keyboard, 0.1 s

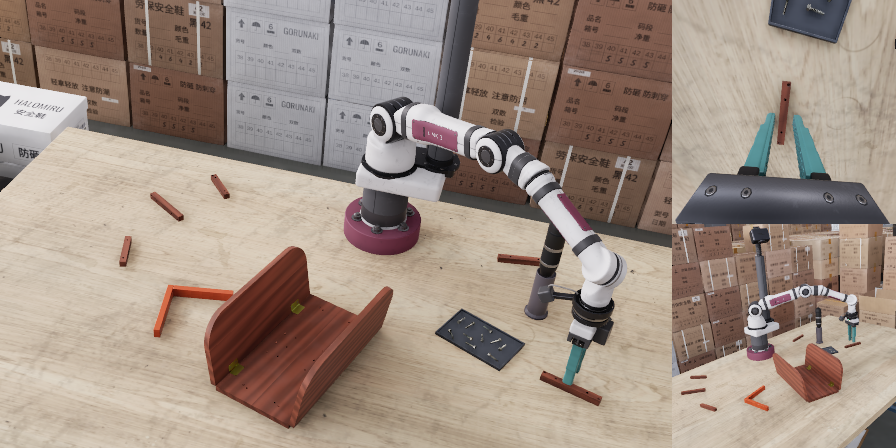R 511 1150 1156, 0 100 -1, 52 0 85, 26. Camera 1195, 4 59 81, 100 -7 0

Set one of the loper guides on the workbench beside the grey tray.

> d1 f6 s1
